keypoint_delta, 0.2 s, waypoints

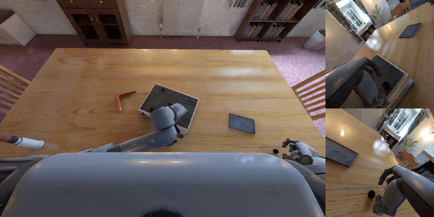R 623 606 71, 1 100 3, 58 -3 82, 15, tips 17 24 108, 26 68 109, 6 44 75, -13 40 67. L 81 554 231, 2 100 3, -64 4 -77, 16, tips 18 -24 108, 26 -68 109, 6 -44 75, -13 -40 66. Base. Head 0 62. Camera 649, 0 88 47, 100 0 0

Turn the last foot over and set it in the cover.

R500508500498500496503500504t500500500m500500500r500499500 L500500500497500497503500504t500500500i500500500m500500500r500500500 B500500500
